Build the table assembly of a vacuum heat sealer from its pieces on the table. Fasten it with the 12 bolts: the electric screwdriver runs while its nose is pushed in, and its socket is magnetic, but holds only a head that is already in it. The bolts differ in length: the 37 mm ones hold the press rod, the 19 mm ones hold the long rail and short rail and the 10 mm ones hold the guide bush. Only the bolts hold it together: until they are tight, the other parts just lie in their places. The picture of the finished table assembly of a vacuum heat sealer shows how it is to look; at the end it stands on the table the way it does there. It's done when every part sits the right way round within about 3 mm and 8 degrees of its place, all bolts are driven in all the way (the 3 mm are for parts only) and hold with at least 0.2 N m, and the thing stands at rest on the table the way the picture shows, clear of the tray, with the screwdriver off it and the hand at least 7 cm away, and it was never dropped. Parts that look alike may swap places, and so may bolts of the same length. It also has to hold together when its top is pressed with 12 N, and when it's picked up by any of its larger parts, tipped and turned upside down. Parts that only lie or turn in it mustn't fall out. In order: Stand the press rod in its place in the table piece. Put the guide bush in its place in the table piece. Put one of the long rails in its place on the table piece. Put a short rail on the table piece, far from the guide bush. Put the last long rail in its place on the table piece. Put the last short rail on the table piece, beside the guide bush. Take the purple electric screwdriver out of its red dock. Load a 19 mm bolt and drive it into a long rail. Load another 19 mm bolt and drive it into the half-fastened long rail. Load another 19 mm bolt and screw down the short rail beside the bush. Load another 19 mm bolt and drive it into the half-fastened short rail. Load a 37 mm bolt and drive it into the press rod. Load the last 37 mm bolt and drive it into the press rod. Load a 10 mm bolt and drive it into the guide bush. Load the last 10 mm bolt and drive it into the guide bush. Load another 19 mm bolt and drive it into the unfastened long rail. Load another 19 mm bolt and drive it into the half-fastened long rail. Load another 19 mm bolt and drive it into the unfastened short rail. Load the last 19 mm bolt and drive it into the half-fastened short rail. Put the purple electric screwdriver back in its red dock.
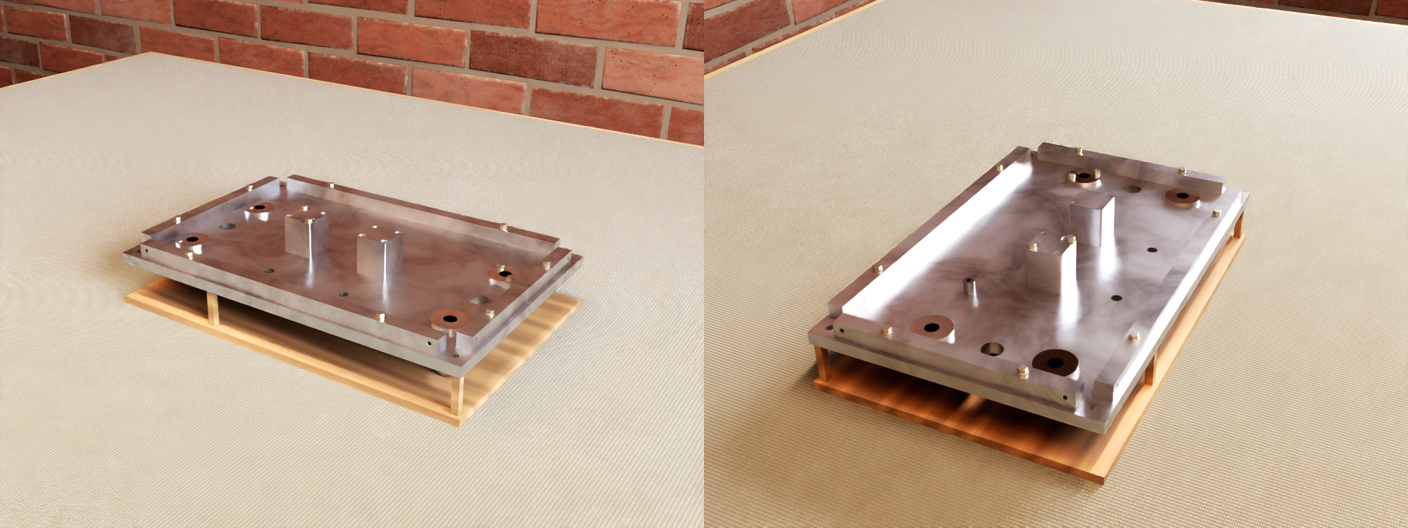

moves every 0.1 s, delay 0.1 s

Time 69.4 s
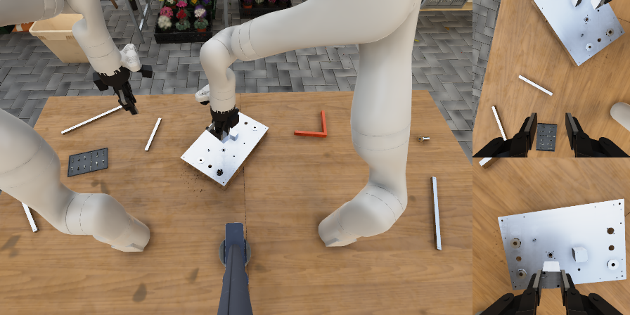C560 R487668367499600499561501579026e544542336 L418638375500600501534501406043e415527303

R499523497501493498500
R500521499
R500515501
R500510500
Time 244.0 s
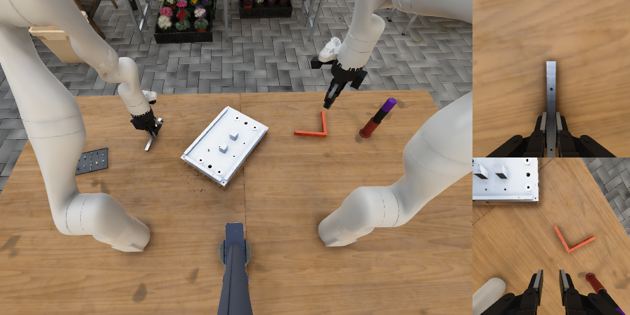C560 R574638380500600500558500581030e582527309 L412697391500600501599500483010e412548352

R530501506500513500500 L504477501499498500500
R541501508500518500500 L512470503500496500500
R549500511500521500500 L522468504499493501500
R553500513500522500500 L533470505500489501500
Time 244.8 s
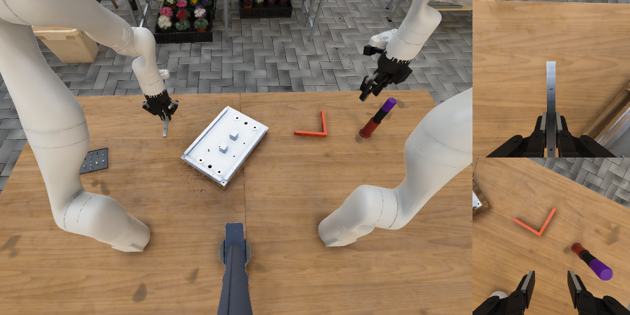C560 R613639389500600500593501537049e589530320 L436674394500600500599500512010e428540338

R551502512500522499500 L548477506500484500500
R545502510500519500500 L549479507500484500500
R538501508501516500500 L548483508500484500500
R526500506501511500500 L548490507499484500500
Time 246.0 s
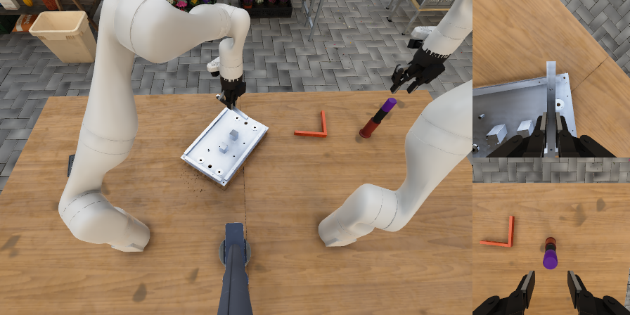C560 R636639394501600500600499503049e596534331 L500671404500600500564500576010e466557342

L531520505500489500500
L519523503500493500500
L509523502
L503519501
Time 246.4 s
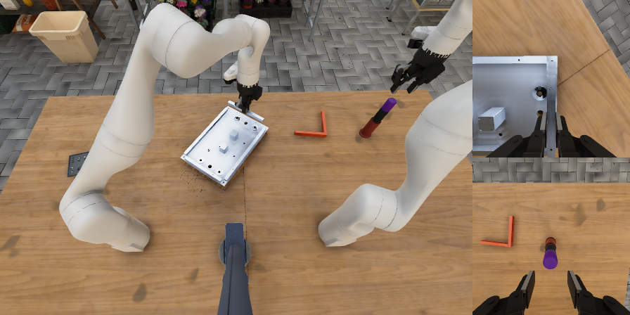C560 R636639394501600500600499503049e596534331 L509680406499600500555500583010e474565345

L501513499
L500507499
hold
hold
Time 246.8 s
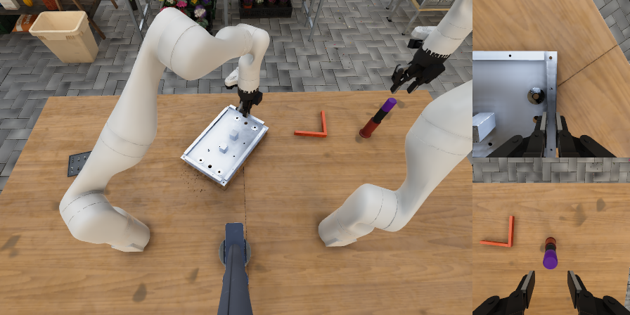C560 R636639394501600500600499503049e596534331 L510684405500600500556500583010e475566346

hold
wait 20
L500501500
L501503500500500499500
L501505500
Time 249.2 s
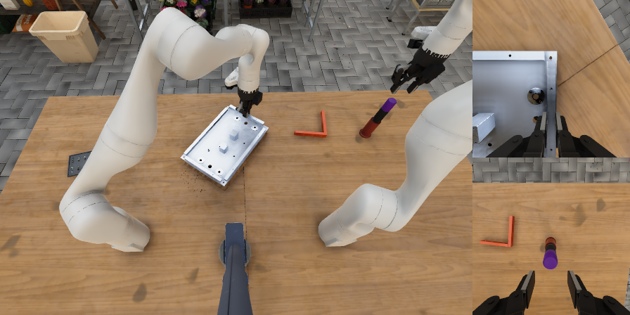C560 R636639394501600500600499503049e596534331 L510684405500600500556500583010e475566346

L501505500
L500504500
L500503500
L500504500
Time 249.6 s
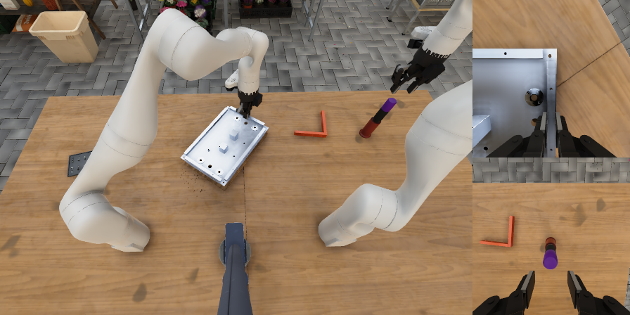C560 R636639394501600500600499503049e596534331 L510686405501600500556499583010e475567346

L500503500
hold
L500502500499500499500
hold
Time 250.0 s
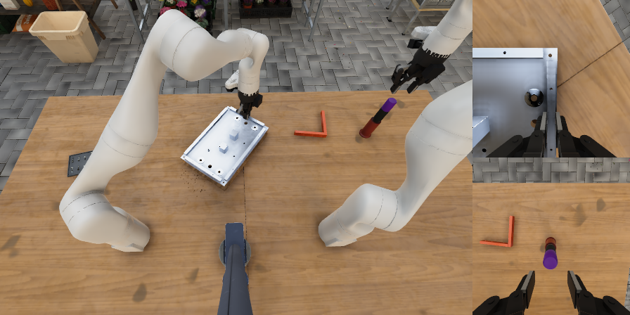C560 R636639394501600500600499503049e596534331 L510687405501600500556500583010e475567346

L500500500500500500500
hold
hold
hold
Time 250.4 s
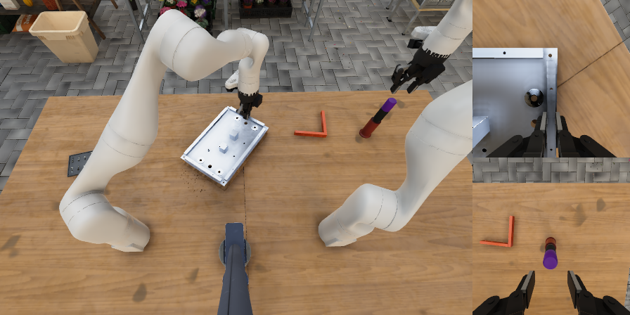C560 R636639394501600500600499503049e596534331 L510687405500600500556500583010e475567346

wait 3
L500500500500500499500
L500501501
L501502501
hold
L501502499
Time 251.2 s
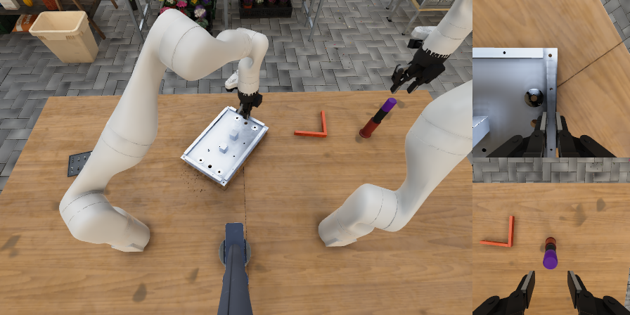C560 R636639394501600500600499503049e596534331 L510687405501600500555500583010e475567346

L501503498
L500503498
hold
L499503500
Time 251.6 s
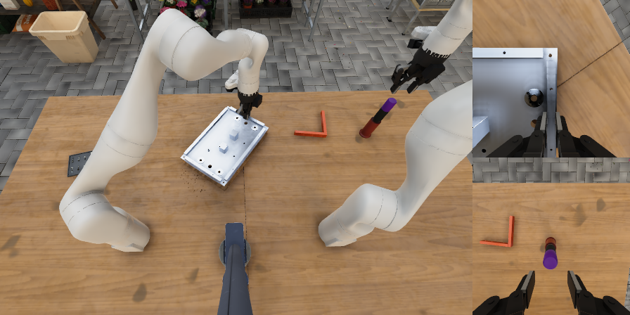C560 R636639394501600500600499503049e596534331 L510687405501600501556499583010e475567346

L500503500
L501503501
hold
L500503500499500499514
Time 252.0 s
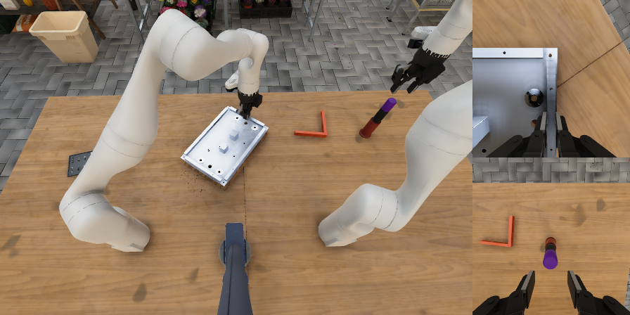C560 R636639394501600500600499503049e596534331 L510687405500600500556500583010e475567346

hold
hold
hold
hold
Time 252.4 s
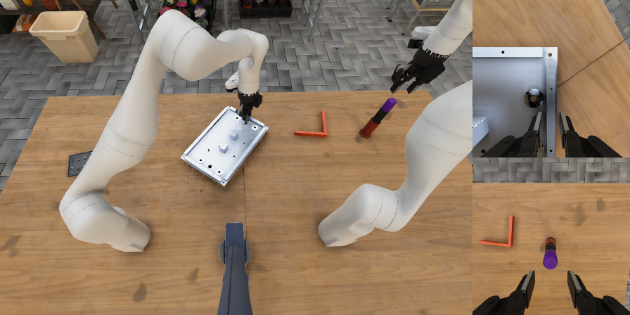C560 R636639394501600500600499503049e596534331 L510687405501600500556500583025e475568347

L500499500
hold
hold
hold
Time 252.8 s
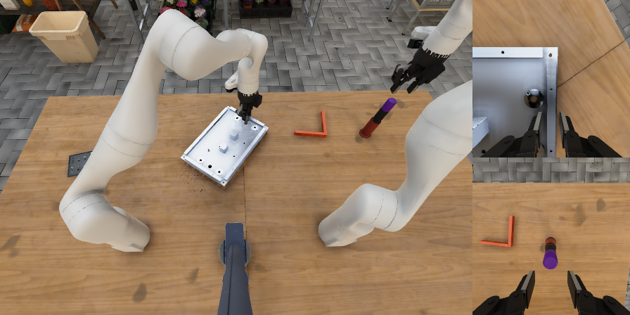C560 R636639394501600500600499503049e596534331 L510687405501600500556500583025e475568347

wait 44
L500498499
L500494499
L500488499
L499479500
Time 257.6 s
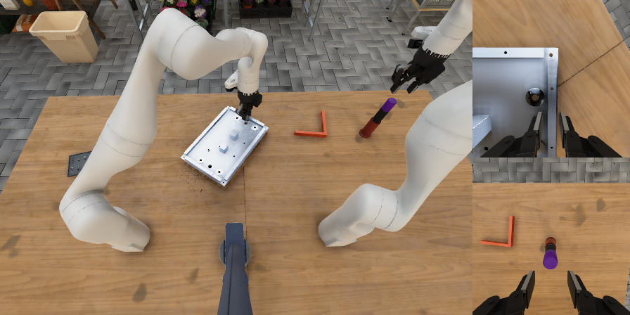C560 R636639394501600500600499503049e596534331 L510685405501600500556500583025e474566346

L495473499
L486475496500502500500
L475483492500504501485
L463492487500505501500
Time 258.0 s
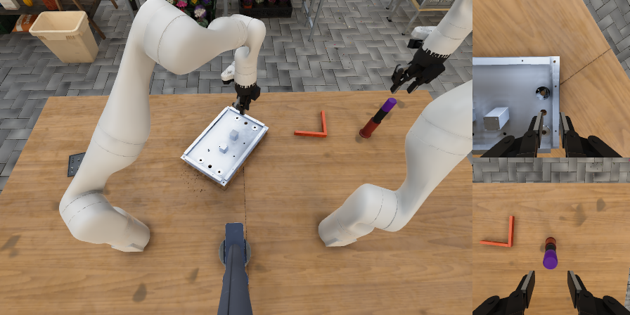C560 R636639394500600500600500503049e596534331 L504675403501600500558500581025e469559342

L455499484500505500500
L450504483500506500500
L451506482500507500500
L451505481500507500500
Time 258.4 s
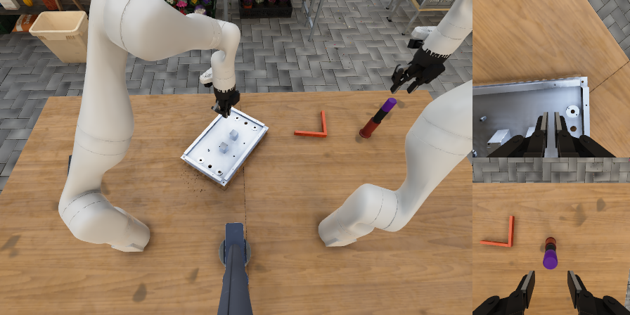C560 R636639394500600500600500503049e596534331 L485676396501600500565499576009e458549338

L449504481500506500500
L450503481500506500500
L451503480500506501500
L451504480500506501500
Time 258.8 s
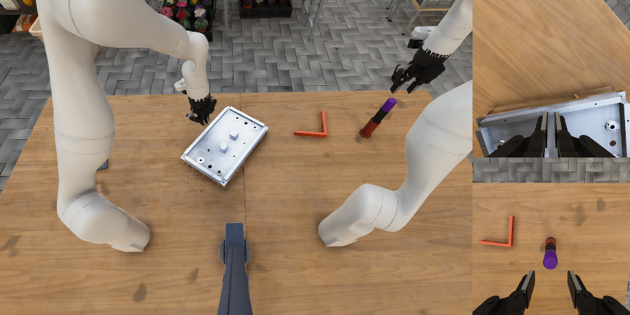C560 R636639394500600500600500503049e596534331 L463678388501600500572500569009e446542335

L451504482500507500500
L449504482500507500500
L448504481500506500500
L448503481500506501500
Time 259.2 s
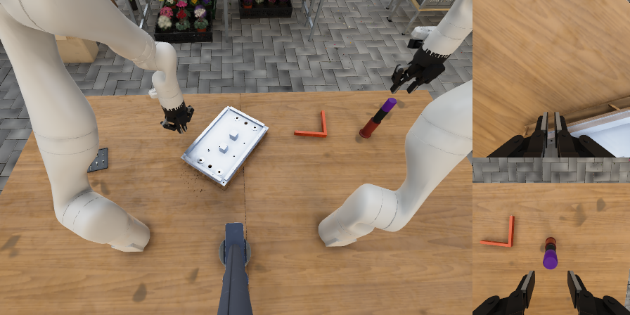C560 R636639394500600500600500503049e596534331 L442680380501600500579499562009e434538332

L449503482500506501500
L450502482500506500500
L450503481500506500500
L449503483500507501500
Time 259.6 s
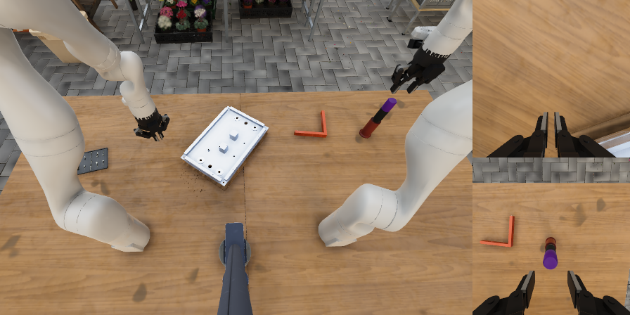C560 R636639394500600500600500503049e596534331 L421681372501600500584499554009e422535330

L448504483500507501500
L449505482500506500500
L451506481500506500500
L451506482500506501500
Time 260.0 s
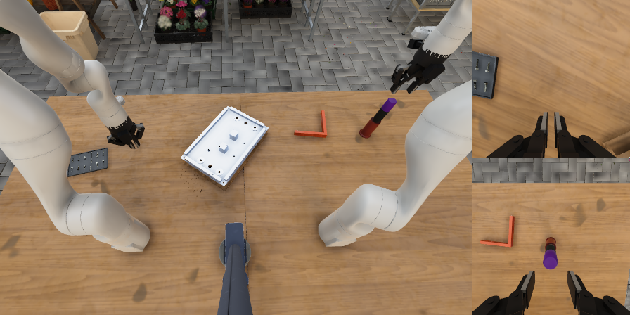C560 R636639394500600500600500503049e596534331 L399683364501600500589499546009e409534328

L451506483500506501500
L452505483500506501500
L452504483500507500500
L450503482500507500500
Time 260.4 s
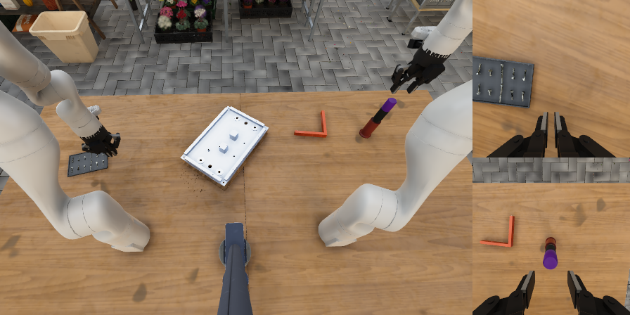C560 R636639394500600500600500503049e596534331 L379685357500600500593500537009e397535326

L449503482499506501500
L455503483499505501500
L462503487500504500500
L474502491500503500500
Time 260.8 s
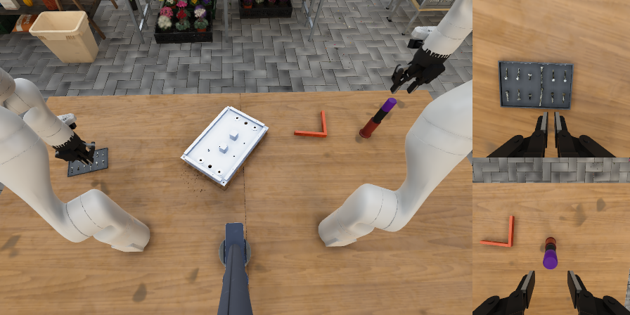C560 R636639394500600500600500503049e596534331 L360686350500600500596500529009e384537323

L484501496500502501500
L493500498
hold
hold
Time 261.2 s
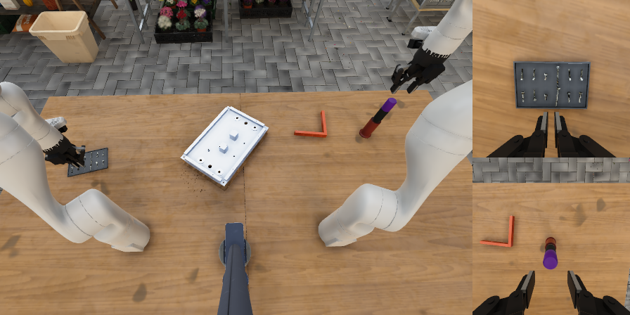C560 R636639394501600500600499503049e596534331 L355687348500600500596501528009e382538323

hold
hold
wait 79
R500503500
R500507500
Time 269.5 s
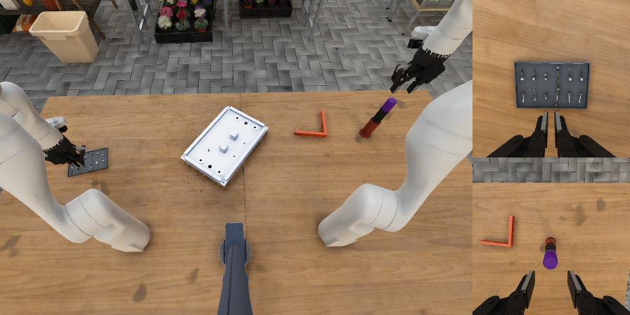C560 R636640394501600500600499503049e596534331 L356687348499600500596501528009e382537323

R500514500
R499520500
R499526499
R499527499
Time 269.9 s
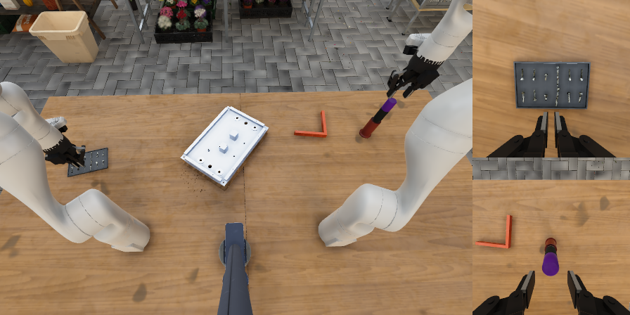C560 R636648394500600500600500503049e597536334 L356687348499600500596501528009e382537323

R499527499
R499525499
R499521499
R499515500
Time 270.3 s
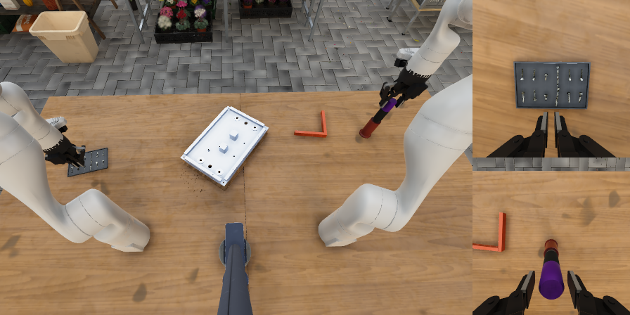C560 R636658394500600500600500503049e599538338 L356687348499600500596501528009e382538323

R499509501
R500506501
hold
hold
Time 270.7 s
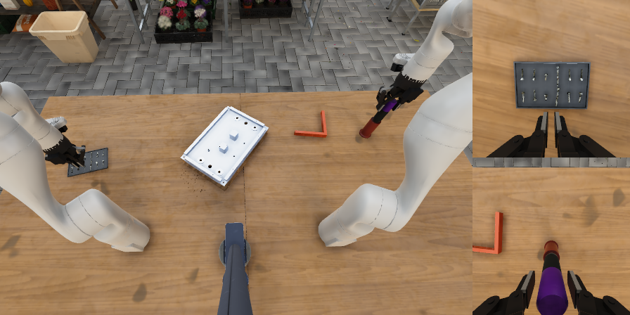C560 R636661394500600500600500503049e599538339 L356687348499600500596501528009e382537323

R500500500500500500460
R500500500500500500460
R500500500500500500460
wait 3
R500500500500500500468
hold
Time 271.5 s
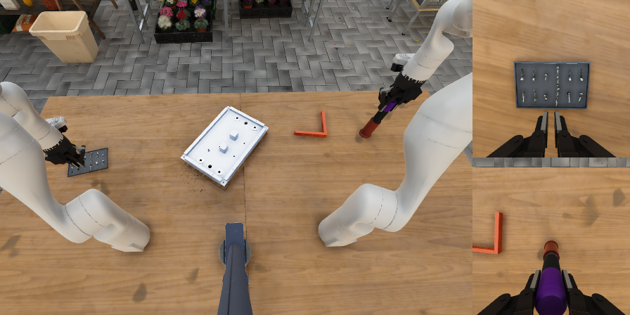C560 R636661394501600500600499503031e599538339 L356687348499600500596501528009e382537323

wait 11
L500500500500501500500
R500497500 L500501501500504500500
R500494500 L500501502500507500500
R500487500 L501501503500514500500
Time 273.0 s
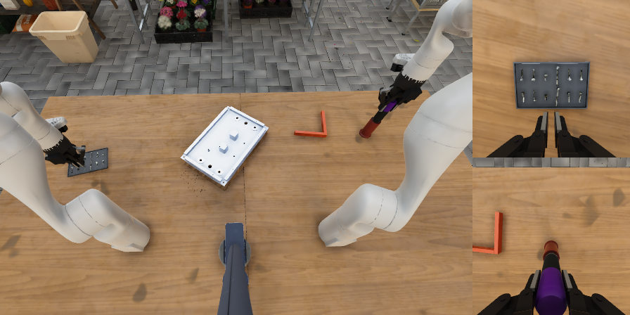C560 R636661394501600500600499503031e599538338 L356687349499600500597501524009e382538323

R500480501 L501500504500521500500
R501472501 L501500505500528500500
R501467501 L501500506500532500500
R501462501 L502500507500534499500
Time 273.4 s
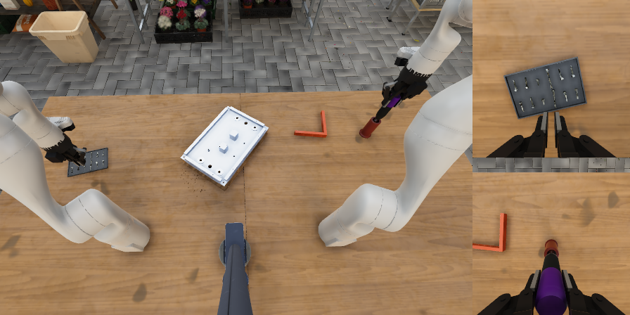C560 R636652394501600500600499503031e597536334 L356687351499600500600501490009e379538321

R500460500 L502500507500534499500
R498459500 L501500506500534500500
R494462500 L501501507500534500500
R483469500 L501500507500534500500
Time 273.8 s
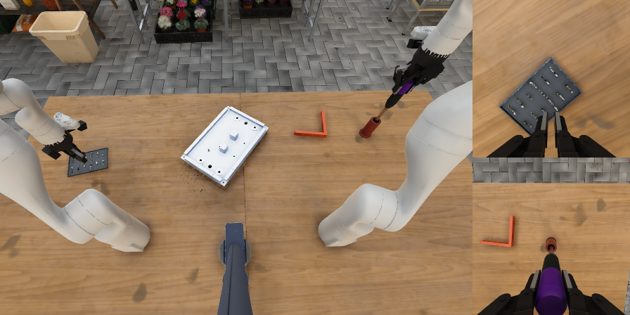C560 R635635394501600500600499503031e595533329 L356687353499600500582500443009e375539319

R472478500 L502500507500533500500
R459487499 L502500507500533500500
R452492498 L502500507500534500500
R448496498 L501500507500534500500
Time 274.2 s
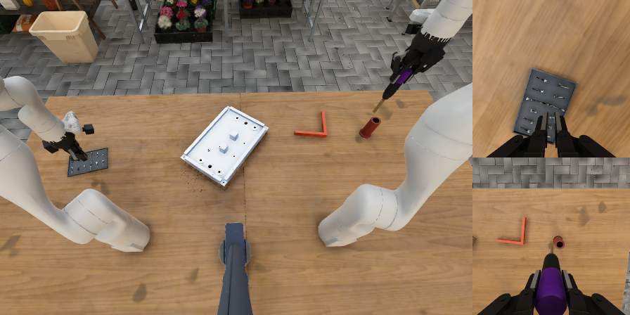C560 R622627394500600500600500503031e589530323 L357687357499600500545500411009e371540317

R449497497 L502500507500533500500
R447497496500500501500 L502500506500533500500
R447496496 L502500507500534500500
R447497496 L501500507500534500500
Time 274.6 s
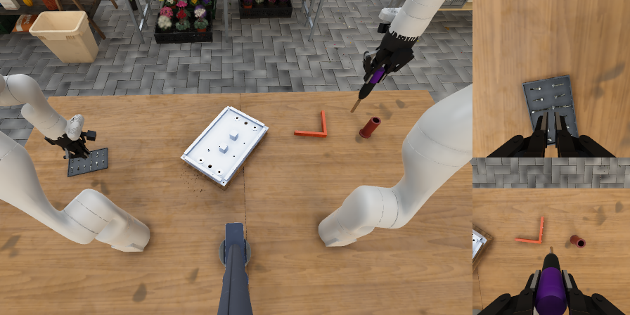C560 R600626392500600500600500502031e583528316 L358687359499600500497500400009e366542316

R447499497 L501500508500534499500
R447499497 L501500507500533500500
R448499497 L502500507500533500500
R448499497 L502500507499534500500
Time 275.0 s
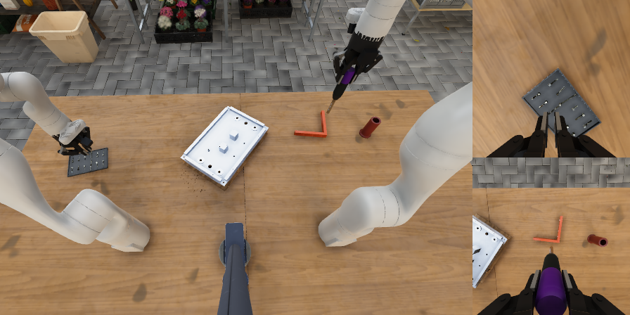C560 R577626391500600500600500502031e580528314 L358687363500600501449500414009e361545314

R447499498 L501500507500534500500
R447499498 L502500507500533500500
R448498498 L502502506500531500500
R448498497 L501506506500526500500
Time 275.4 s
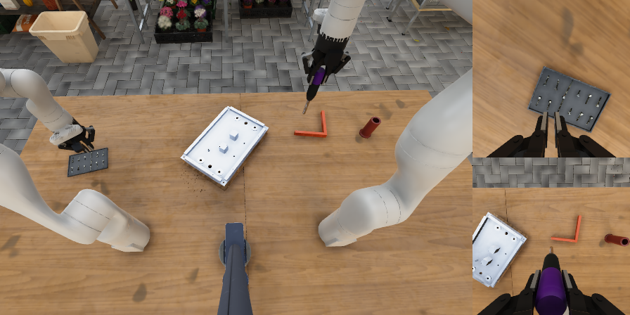C560 R555625389500600500600500502031e575528316 L359687366500600500414500449009e355549313

R448497496 L501511503500520500500
R448498496 L500514502500513500500
R447497497 L500515501500507500500
R447498498 L500512500
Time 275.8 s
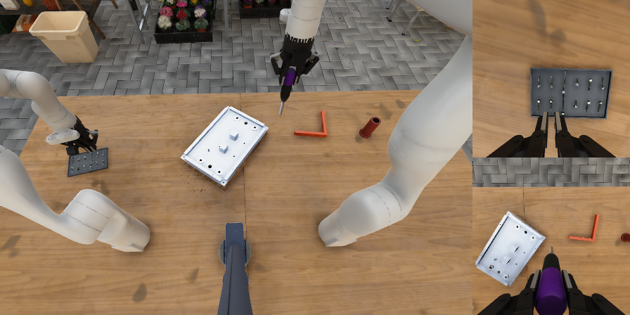C560 R533624388500600500600500502031e569530321 L359691367500600500404500473009e350554316

R447498498 L500507500
R448498498 L500503501
R448499498
R448498498
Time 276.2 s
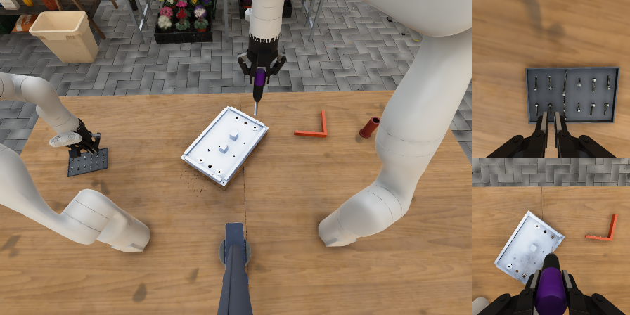C560 R511624387500600500600500502031e559534328 L359694367500600500403500474009e350555317

R449499497
R454498498
R460498498
R472498499
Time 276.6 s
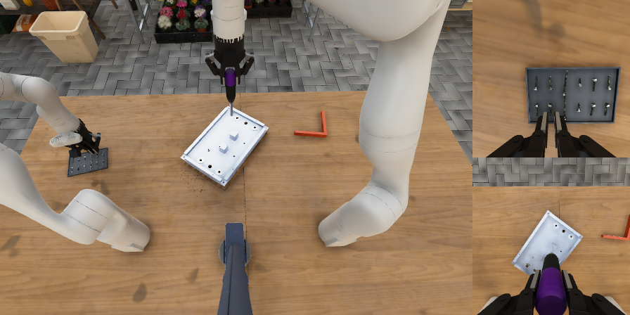C560 R490623386500600500600500503031e547540333 L359694367500600500403500474009e350554317

R482499499
R492499500
hold
hold
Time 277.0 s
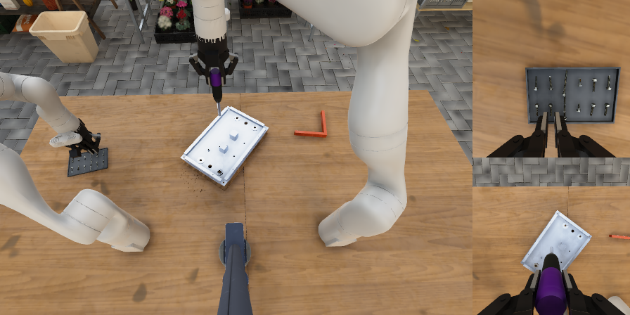C560 R484623385500600500600500503031e543542334 L359694367500600500404500474009e350554317

hold
hold
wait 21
L500501500500499500500
L500503500500496500500
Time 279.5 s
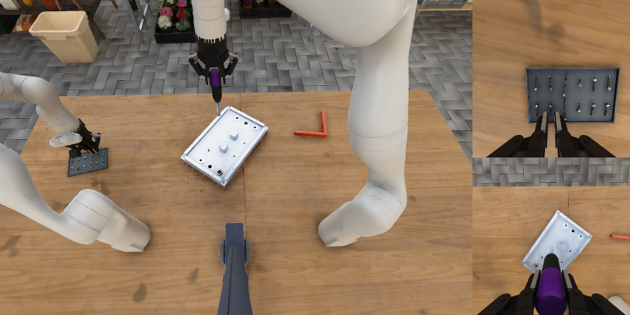C560 R484623385500600500600500503031e544542334 L359694367500600500404500473009e350554317

L501506500500494500500
L501508500500494500500
L501508500500495500500
L500507500
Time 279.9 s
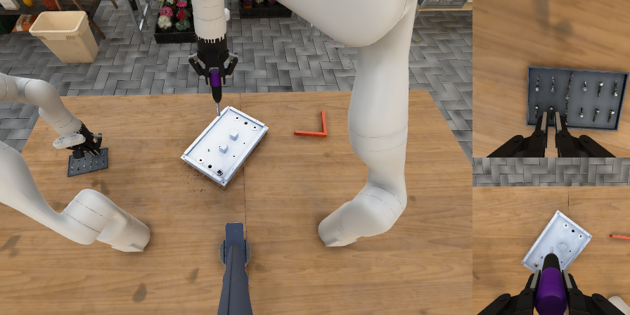C560 R484623385500600500600500503031e544542334 L360697367500600500406500465009e350555320

L499505500
L499503501500500500497
L499503501500500500495
L499503501500500500495
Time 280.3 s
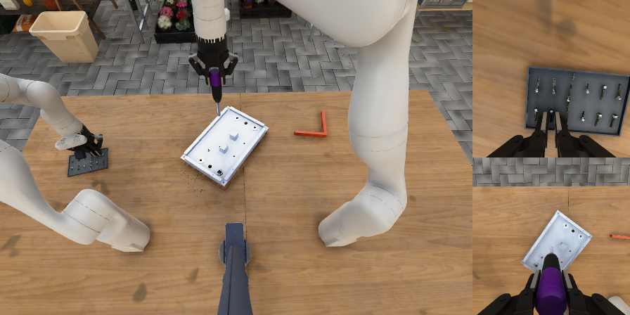C560 R484623385500600500600500503031e544542334 L359698367500600500407500465006e350556320

L500503500500500500493
L500500500
hold
L500503500
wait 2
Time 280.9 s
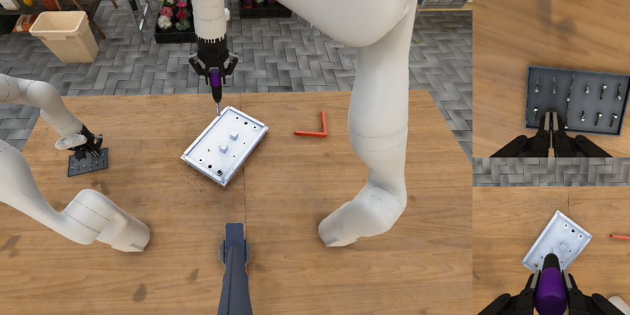C560 R484623385500600500600500503031e544542334 L359698367500600500407500464002e350556320

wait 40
L500500500
L500496500
L502489501
R501499500 L505480502500498498500
L514477503500495495500
L524478505499493490500
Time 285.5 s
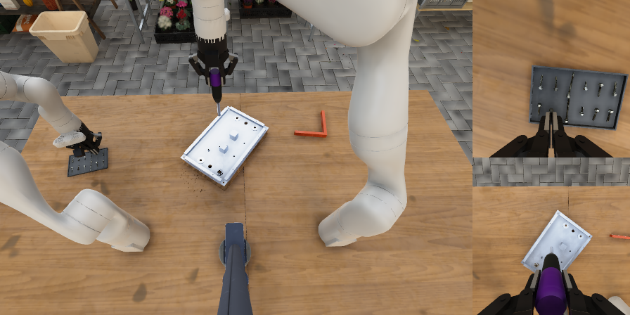C560 R484623385500600500600500503031e544542334 L361692368502600500407502462002e351553316

L535483507498490486500
L545489508497487483500
L551493508495486481500
L553493509494486480500
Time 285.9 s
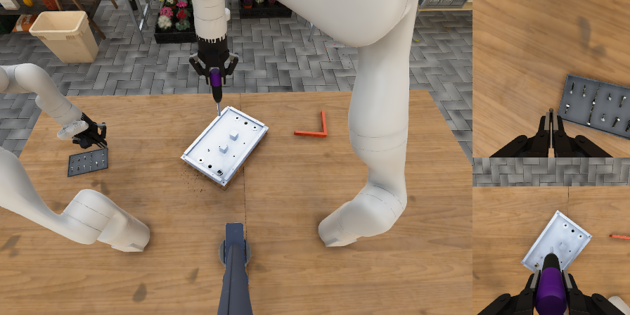C560 R484623385500600500600500503031e544541334 L377686371521598499416518448002e347556315

L553492509494485479500
L554491510493485479500e484521511
L553490510492486480500
L552491510491487480500
